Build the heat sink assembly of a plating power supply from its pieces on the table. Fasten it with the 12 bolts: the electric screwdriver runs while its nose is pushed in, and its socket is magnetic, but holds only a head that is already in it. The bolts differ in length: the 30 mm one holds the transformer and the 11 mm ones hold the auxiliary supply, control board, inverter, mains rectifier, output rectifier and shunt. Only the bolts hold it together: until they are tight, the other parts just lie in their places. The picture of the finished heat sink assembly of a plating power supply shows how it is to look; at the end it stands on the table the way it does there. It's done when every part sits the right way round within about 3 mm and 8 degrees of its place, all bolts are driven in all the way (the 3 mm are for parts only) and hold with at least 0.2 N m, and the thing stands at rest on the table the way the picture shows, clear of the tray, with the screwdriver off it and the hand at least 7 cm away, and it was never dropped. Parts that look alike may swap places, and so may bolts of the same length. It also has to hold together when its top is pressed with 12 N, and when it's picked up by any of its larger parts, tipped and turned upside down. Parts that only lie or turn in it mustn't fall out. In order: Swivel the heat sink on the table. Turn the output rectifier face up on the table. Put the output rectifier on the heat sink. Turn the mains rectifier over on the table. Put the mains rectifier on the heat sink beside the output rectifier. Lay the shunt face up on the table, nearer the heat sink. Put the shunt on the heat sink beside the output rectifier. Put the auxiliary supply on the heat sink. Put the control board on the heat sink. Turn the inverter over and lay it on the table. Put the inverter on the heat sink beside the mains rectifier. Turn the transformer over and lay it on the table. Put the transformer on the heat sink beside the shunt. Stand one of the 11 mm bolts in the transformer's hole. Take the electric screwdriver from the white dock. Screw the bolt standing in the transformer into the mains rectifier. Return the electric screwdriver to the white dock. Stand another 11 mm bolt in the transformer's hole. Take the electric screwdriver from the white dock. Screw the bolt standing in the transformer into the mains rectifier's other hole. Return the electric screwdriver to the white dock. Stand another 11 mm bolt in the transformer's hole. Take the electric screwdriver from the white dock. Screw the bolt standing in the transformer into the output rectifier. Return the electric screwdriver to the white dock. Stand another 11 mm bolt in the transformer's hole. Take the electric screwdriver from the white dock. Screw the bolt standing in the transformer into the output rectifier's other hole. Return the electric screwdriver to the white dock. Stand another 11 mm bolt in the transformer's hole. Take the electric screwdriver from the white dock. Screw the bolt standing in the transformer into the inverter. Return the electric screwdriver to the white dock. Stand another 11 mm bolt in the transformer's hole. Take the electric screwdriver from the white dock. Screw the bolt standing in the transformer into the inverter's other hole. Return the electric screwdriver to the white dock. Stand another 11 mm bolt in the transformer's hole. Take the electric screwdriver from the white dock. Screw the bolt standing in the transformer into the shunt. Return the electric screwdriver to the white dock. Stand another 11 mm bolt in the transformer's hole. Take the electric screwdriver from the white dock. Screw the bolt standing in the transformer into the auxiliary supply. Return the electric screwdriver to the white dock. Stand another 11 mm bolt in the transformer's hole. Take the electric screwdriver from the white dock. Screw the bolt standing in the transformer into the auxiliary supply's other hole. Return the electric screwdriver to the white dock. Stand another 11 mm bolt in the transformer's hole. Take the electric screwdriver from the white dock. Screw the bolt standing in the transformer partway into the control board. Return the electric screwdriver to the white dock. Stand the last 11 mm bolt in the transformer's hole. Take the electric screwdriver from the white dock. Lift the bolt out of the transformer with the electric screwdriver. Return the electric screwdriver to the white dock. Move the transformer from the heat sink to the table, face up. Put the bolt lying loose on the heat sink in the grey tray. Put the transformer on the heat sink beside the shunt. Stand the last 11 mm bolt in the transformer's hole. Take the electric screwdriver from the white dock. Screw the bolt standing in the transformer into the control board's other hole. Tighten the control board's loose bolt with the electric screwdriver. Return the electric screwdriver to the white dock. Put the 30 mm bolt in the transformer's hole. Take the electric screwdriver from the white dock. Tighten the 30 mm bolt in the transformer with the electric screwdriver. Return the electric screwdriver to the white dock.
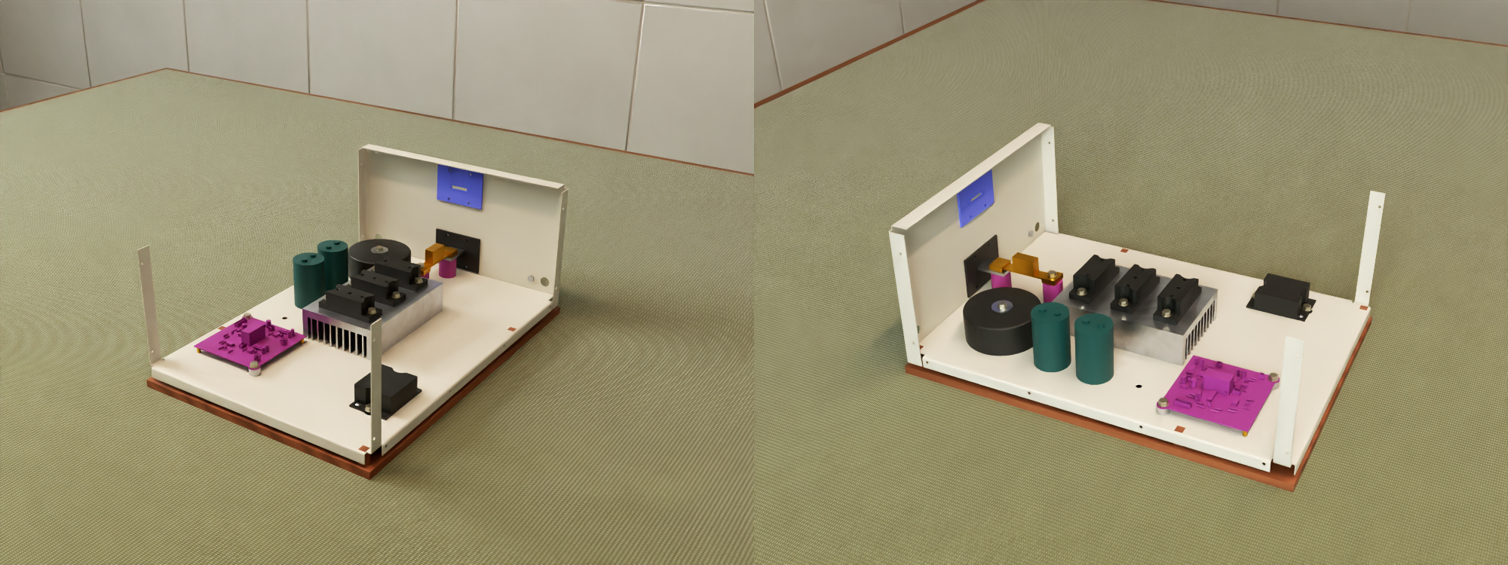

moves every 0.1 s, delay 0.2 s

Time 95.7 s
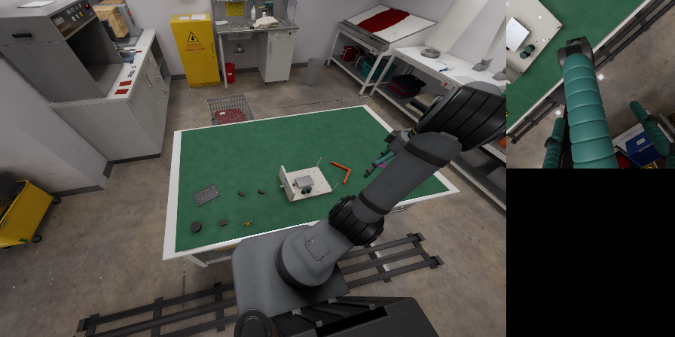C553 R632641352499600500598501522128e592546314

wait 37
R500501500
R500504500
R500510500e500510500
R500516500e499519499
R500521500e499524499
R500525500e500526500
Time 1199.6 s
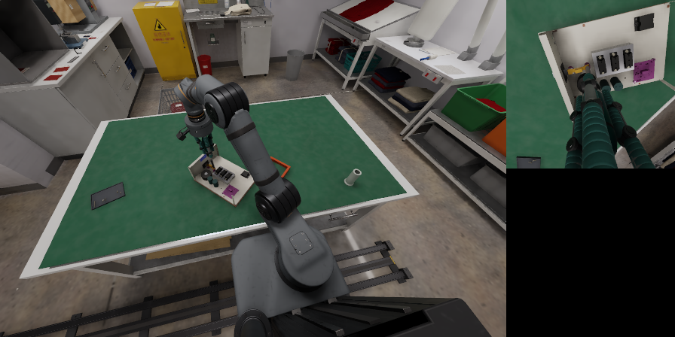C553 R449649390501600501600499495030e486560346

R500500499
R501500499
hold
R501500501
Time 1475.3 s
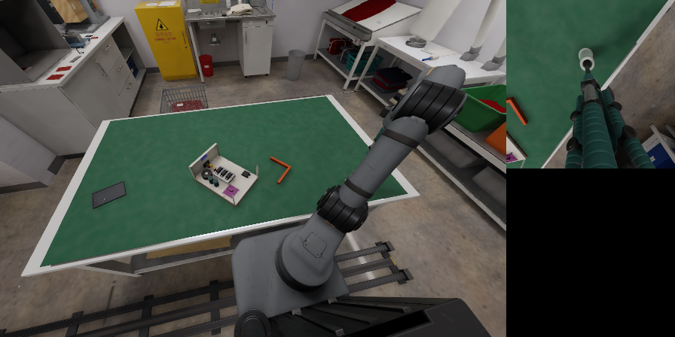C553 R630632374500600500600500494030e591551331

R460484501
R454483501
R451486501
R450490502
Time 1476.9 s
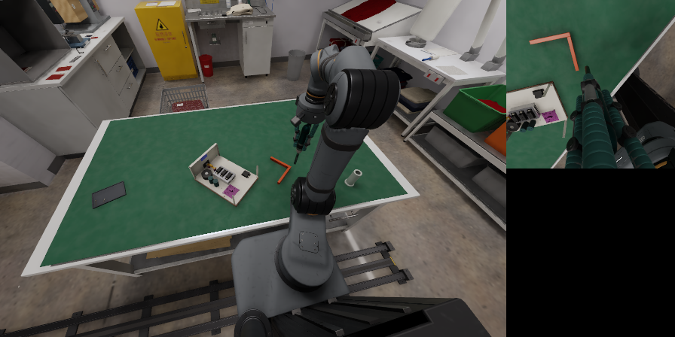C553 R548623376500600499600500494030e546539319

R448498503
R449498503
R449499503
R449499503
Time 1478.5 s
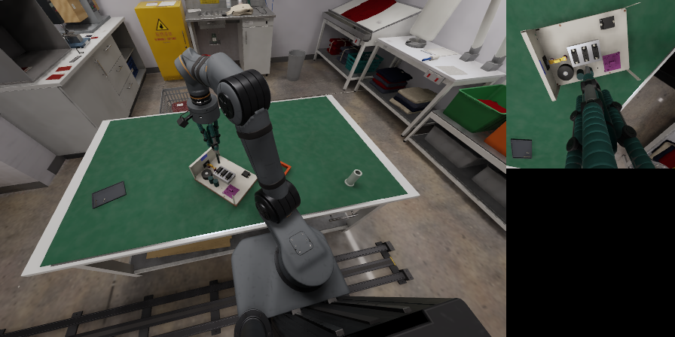C553 R459627380502600499600498494030e497548335

R467532502
R474528502
R483520502
R491512502
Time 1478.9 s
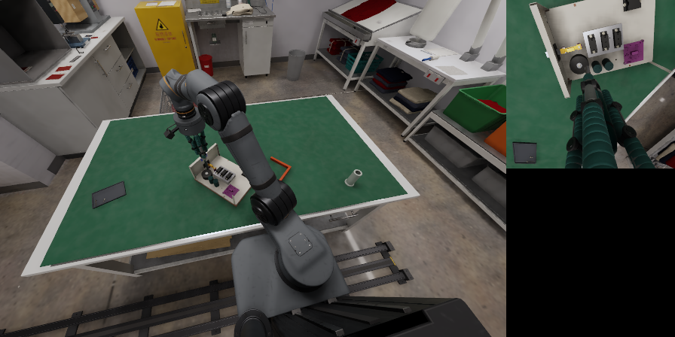C553 R444641380502600499600498494030e484556339

R497505501
hold
R501499500
hold
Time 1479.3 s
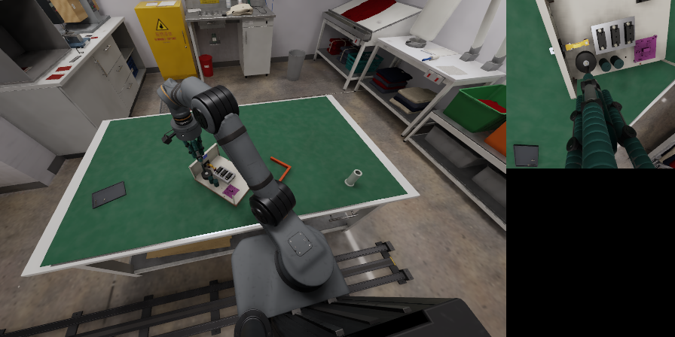C553 R440646381502600500600498494030e480559341

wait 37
R501500500
R501502501
R501503501
R501504501
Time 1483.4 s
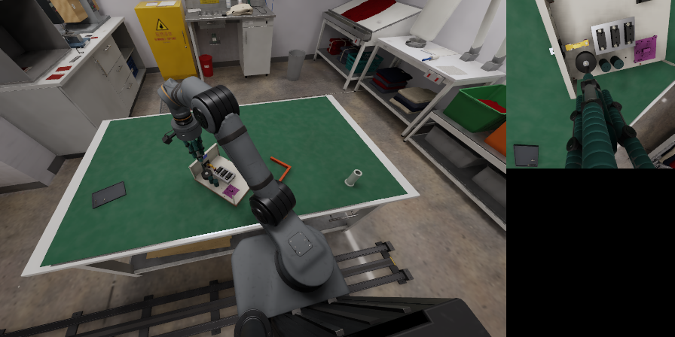C553 R440646381501600500600499494030e480559341

R501503501
R501503502
R501502501
R500501500
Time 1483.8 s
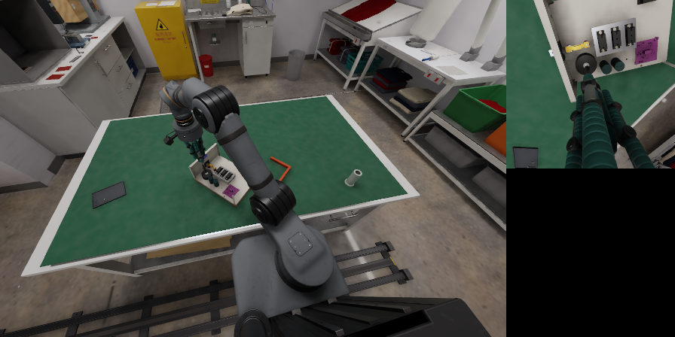C553 R440648381502600500600498494030e480560342

R500501500
hold
hold
R500500500
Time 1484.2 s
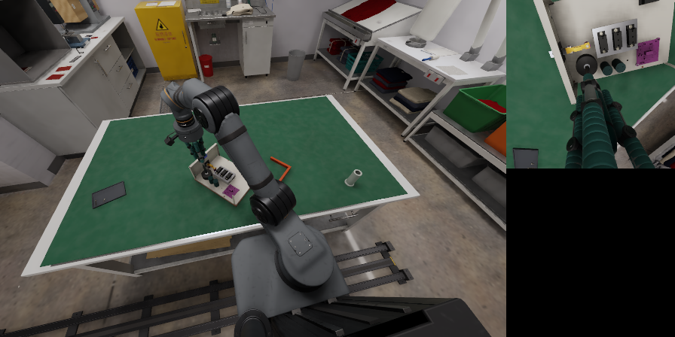C553 R440649382501600500600499494030e480560342

R500501499
hold
R500500500
R501500501
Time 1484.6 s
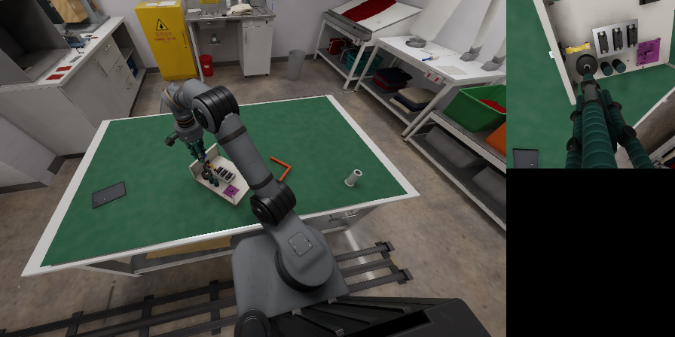C553 R440650382501600500600499494030e480560342

hold
R500499500
hold
hold
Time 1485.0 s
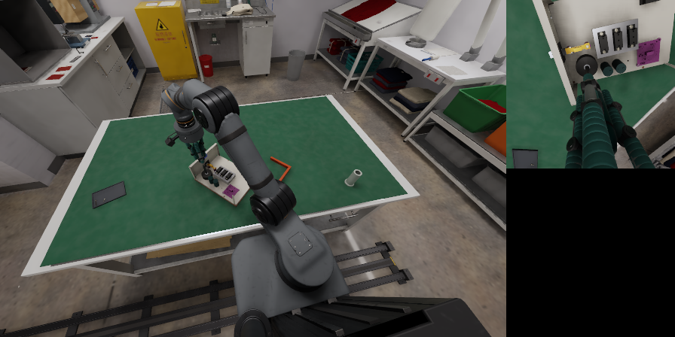C553 R440650382501600500600499494030e480560342

hold
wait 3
R500501500
R501504500
R501505500
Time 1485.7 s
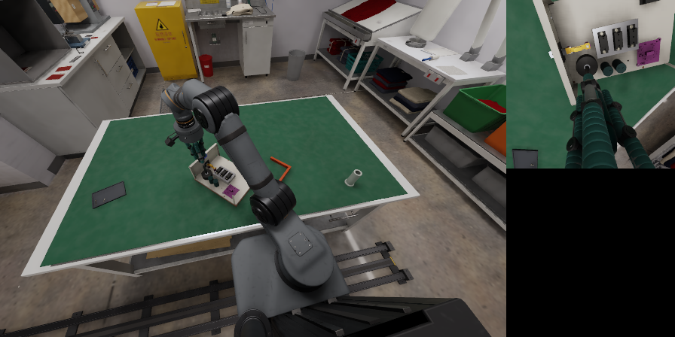C553 R440650382501600500600499494030e480560342

hold
R500503500
hold
hold
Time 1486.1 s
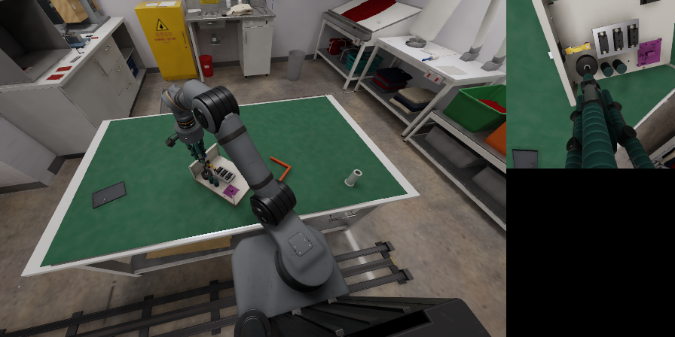C553 R440651382501600500600499494030e479560342

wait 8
R500502500
R500501500
R500500500
R500498500
R500496499
R499493499
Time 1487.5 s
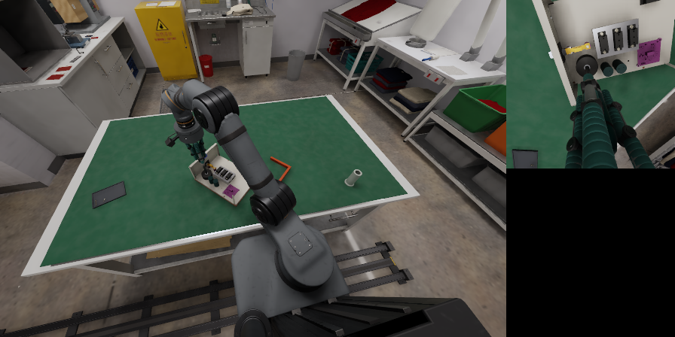C553 R440651382501600500600499494030e479560342

R499489499
R501483497
R504477494
R510474489
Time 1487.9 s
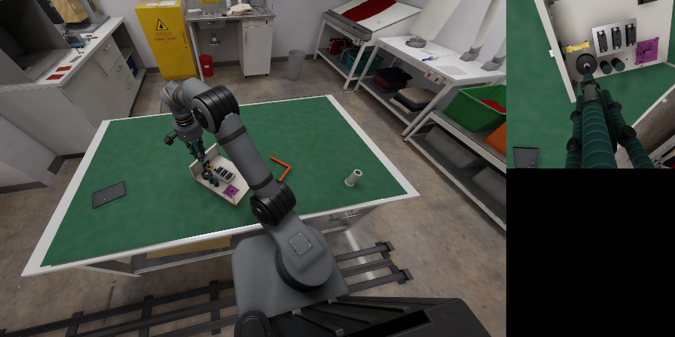C553 R440647381502600500600498494030e480560342

R516475483
R523482476
R528489470
R530496468
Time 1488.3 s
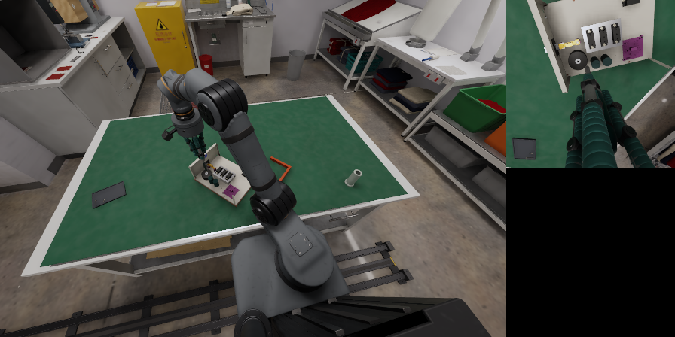C553 R445637376501600501600499494030e485553336

R530502468
R526511471
R522519476
R516524484
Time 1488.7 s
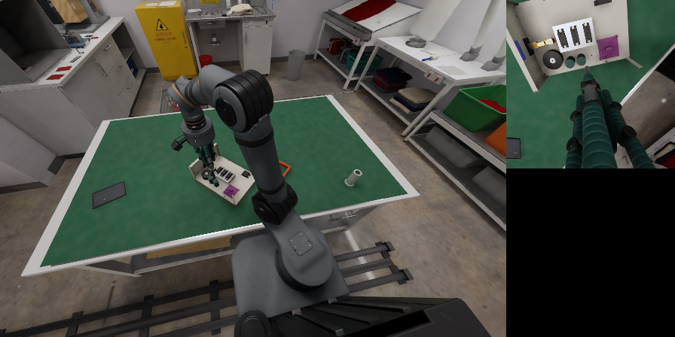C553 R458637362501600501600499494030e497544325

R510524491
R505517495
R501509497
R500503499
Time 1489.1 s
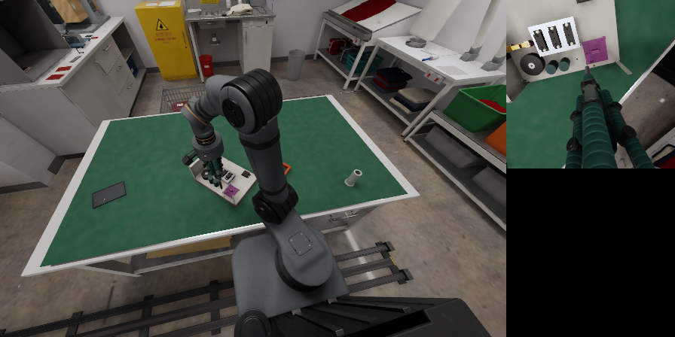C553 R464647356502600500600498494030e501543322

hold
hold
hold
hold
hold
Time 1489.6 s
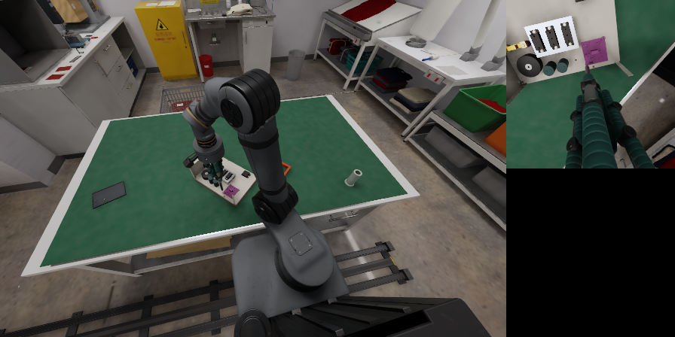C553 R464649356502600500600498494030e500543323

hold
hold
hold
hold
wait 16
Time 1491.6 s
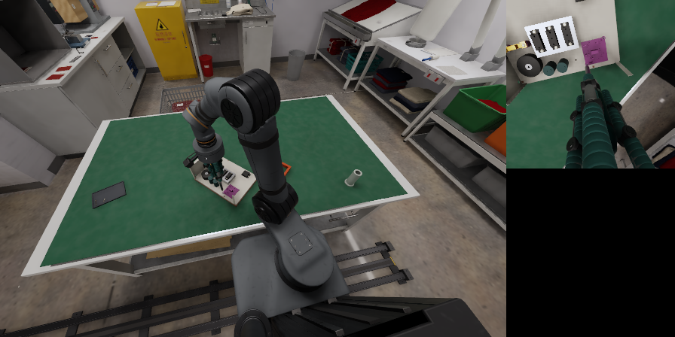C553 R464649356502600500600498494030e500543323

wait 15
R500500499
R501502499
R502503500
R502503501
R501503500
